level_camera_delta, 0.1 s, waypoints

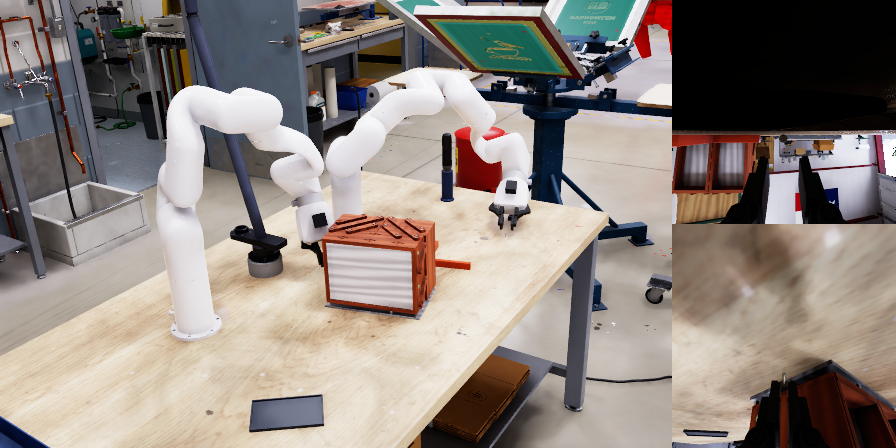R -89 840 1754, 18 88 -43, 92 -1 38, 6. L 467 865 1984, -31 47 -83, 94 0 -35, 25. Camera 907, -3 39 92, 100 7 0

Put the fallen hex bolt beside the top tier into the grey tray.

R500462502500501500494 L500500500
